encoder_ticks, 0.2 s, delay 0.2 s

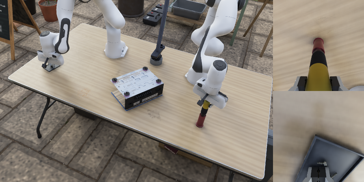R joints -37 30 -2 132 4 17 -52, 453 -686 16, 0 0 -100, 17 -99 0, 2. L joints 33 -5 -51 146 -7 38 -32, 492 493 194, 0 0 -100, -34 -94 0, 37. Camera 1611 505 1215, -68 -28 -68, -42 91 5
1630,2393,2022,3553,2090,2246,1458,2,2423,1987,1471,3706,1970,2477,1682,37

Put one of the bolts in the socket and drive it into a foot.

1630,2388,2021,3555,2090,2250,1458,5,2419,1973,1475,3704,1956,2490,1692,0
